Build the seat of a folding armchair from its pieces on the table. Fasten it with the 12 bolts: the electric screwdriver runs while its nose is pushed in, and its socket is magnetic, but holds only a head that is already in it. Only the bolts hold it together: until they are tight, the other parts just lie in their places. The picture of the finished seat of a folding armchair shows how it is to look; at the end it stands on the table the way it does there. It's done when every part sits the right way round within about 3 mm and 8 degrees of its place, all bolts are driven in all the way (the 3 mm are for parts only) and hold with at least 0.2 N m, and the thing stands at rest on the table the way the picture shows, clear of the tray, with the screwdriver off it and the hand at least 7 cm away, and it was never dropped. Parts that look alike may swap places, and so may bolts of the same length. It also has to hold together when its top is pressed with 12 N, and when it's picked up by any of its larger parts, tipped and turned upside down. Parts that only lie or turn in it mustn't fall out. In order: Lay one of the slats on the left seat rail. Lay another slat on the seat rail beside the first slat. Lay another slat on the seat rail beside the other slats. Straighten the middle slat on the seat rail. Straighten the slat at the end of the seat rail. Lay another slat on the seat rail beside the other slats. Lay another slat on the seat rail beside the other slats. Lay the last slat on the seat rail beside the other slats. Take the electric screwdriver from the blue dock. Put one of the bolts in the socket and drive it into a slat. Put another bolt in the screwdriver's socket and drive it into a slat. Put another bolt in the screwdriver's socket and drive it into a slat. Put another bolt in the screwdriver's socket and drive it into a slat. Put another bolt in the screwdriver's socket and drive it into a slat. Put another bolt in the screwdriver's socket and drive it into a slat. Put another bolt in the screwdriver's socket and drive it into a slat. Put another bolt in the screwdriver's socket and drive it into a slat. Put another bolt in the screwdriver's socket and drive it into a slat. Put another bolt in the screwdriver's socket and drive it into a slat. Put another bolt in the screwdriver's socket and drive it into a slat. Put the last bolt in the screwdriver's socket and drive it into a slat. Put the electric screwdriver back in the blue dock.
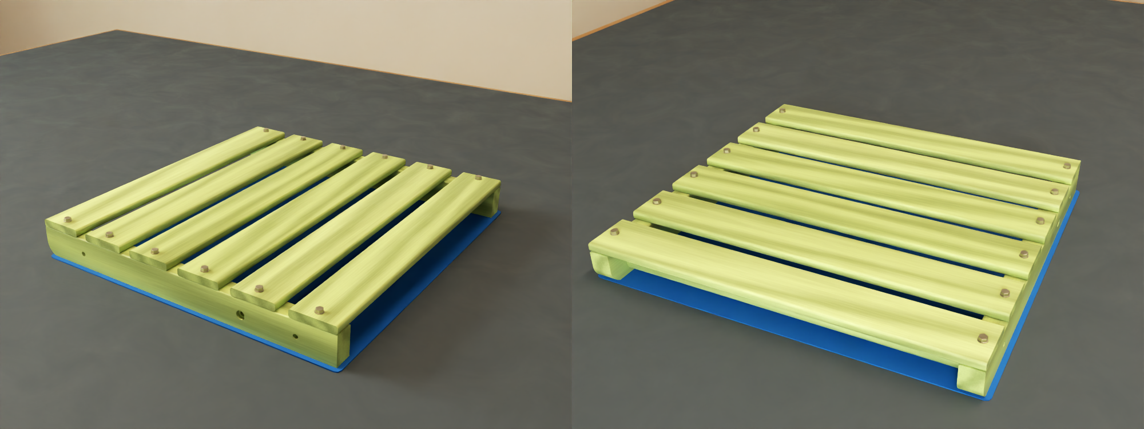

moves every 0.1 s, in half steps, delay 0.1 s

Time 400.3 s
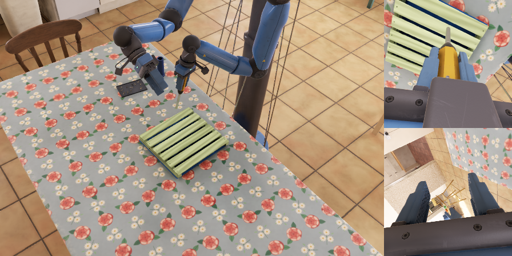C547 R479723501560555441474582551058e480716602 L493784576482598499558511581029e576759582

hold
hold
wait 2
R500502503501502498500
R492514517508510496500
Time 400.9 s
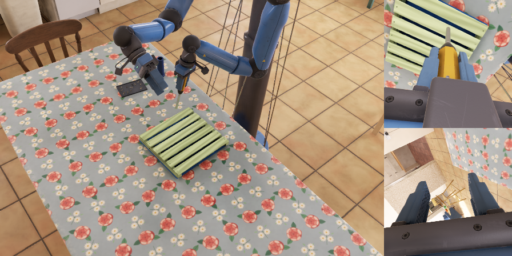C547 R478724501560555441475582551058e480716602 L493784576482598499558511581029e576759582

R481528536516520495536
R468542553526530492500
R460554567536538489500
R458562573538542486500
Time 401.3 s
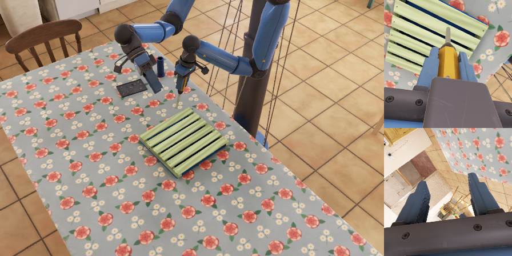C547 R472732512550563440493572569059e481726610 L493784576482598500558511581029e576759582

R457566575538544486500
R457566578538544486500
R459564579537544488500
R459562579537544488500
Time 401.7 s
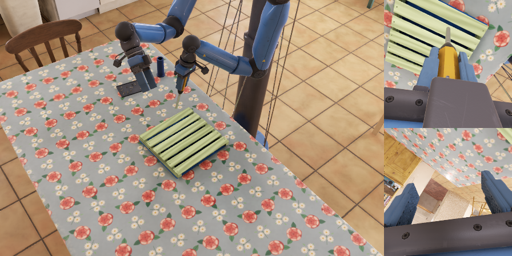C547 R462747529538574444526549583094e483736621 L493784576482598500558511581029e576759582

R460560580537544488500
R465558581534542488500
R468556583533542490500 L497498500
R467556585533544490500 L479498492500500497500
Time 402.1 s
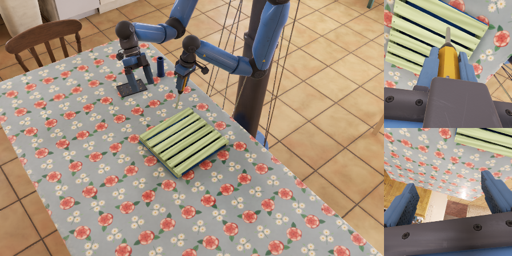C547 R454760547528584454558524578094e485743630 L493784576482598500558511581029e575759582

R465556584533544490500 L456500479500500493500
R465556584531544488500 L431504469500500487500
R467556585531544488500 L417506461499500484500
R467556588530544490500 L411506459501500486500
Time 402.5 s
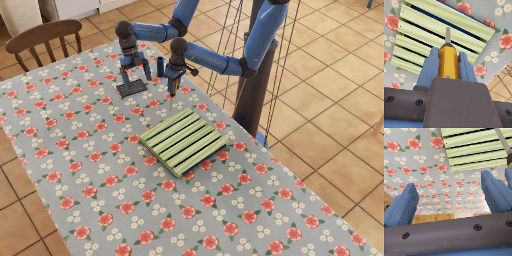C547 R448770564522591464580504560094e486747636 L482786571490599500559506581029e564758581

R469556589529544492500 L417506461500500487500
R473554590528546493500 L439504472500502490500
R475550591529546494500 L462500484499500494500
R480550590529544494500 L484498495
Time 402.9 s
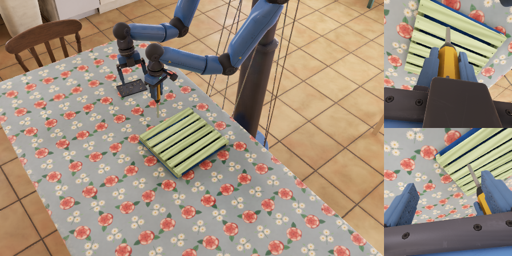C547 R440784586518596479596487523094e489751646 L465787563500600500559500581029e541749576

R484552588526544495500 L496496499
R484554588526544495500
R483554590528544496500
R482552591528544496500
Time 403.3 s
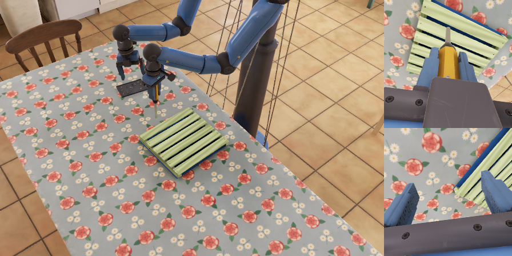C547 R436796606517598493597482486094e491754652 L464787563500600500559501581029e540749576

R480548590527544498500
R483548590527544498500
R486548592527544498500 L502498501
R486548592527544498500
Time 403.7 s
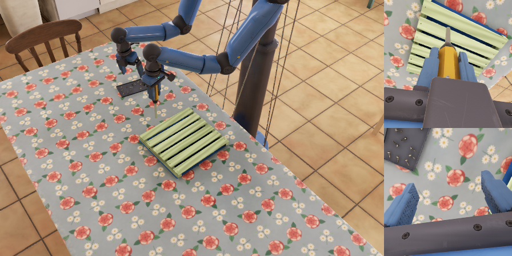C547 R432807626520598507586486451094e492755657 L464787563500600500559501581029e540749576

R487548590527544498500
R489546584526542499500
R490540577523538500500
R491526556517526500500
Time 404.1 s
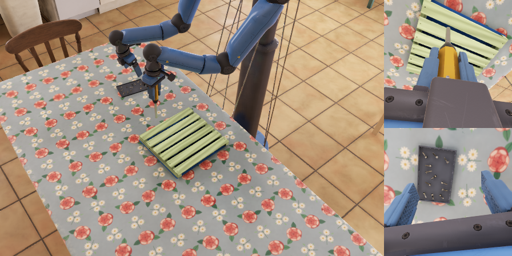C547 R430817643525595516568495426094e490755659 L464787563500600500559501581029e540749576

R495514534512516501500
R498506516506508499500
hold
hold
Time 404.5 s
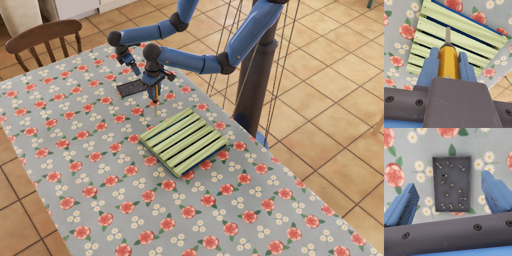C547 R429820650528594520559500419094e488754661 L464787563500600500559501581029e540749576

hold
hold
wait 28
R500502500502506504500
R496506499503520510500
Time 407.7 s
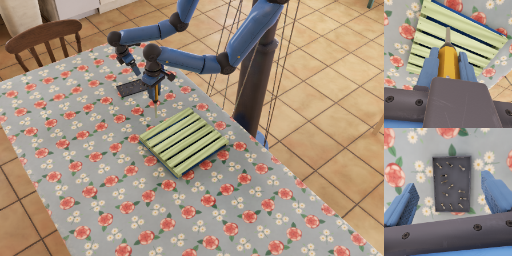C547 R429820650527594520559500419094e488754661 L464787563500600500559501581029e540749576

R493510500505534514460
R490516500508548519460
R489520502510556523460
R489520502511560526500
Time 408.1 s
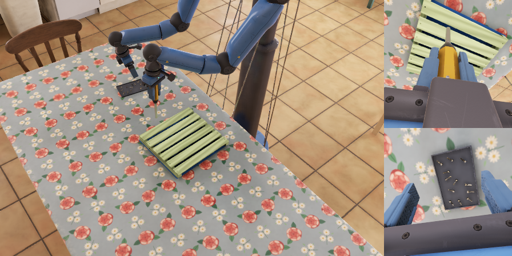C547 R427822649523596518537509407094e489754661 L464787563500600500559501581029e540749576

R487518500511560526500
R487520500511560526460
R487520500511560526460
R487518500509560524460
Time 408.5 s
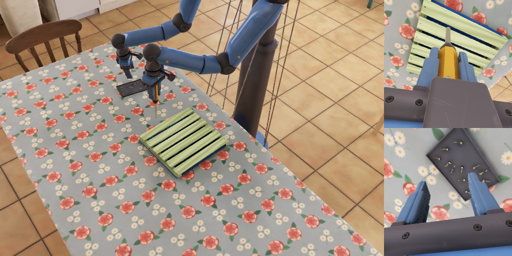C547 R424827650511598518483520403054e493755662 L464787563500600500559501581029e540749576

R486518502509560524460
R488518503511560526465
R488518503511560526500
R488518503511562526500
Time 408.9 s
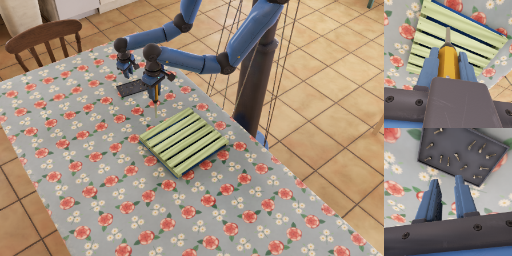C547 R421832650501597523439519423014e493756661 L464787563500600500559501581029e540749576

R488518503511562526500
R489516502511560526500
R490516503510558523500
R491520506509554522500
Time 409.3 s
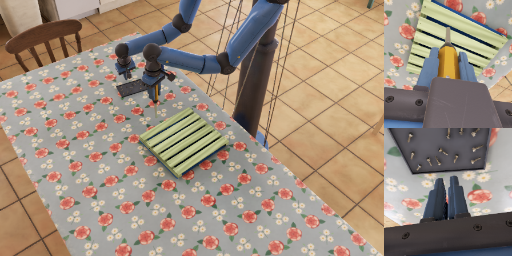C547 R418836651496595532408509461009e490754659 L464787563500600500559501581029e540749576

R490524503507542518500
R497528500504522511500
R498524499502508504500
hold
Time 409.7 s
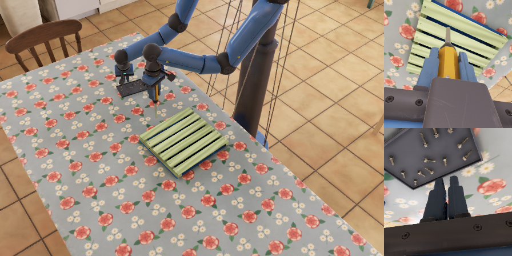C547 R417841651494593538401500486009e486752656 L464787563500600500559501581029e540749576

hold
R502500501
R502500501
hold
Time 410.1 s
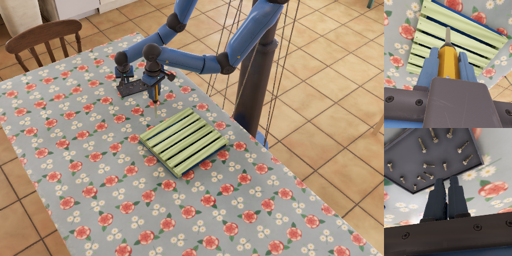C547 R417842651495593537401500486009e485752656 L464787563500600500559501581029e540749576

hold
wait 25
R500500500
R500510500500504500500
R500520500
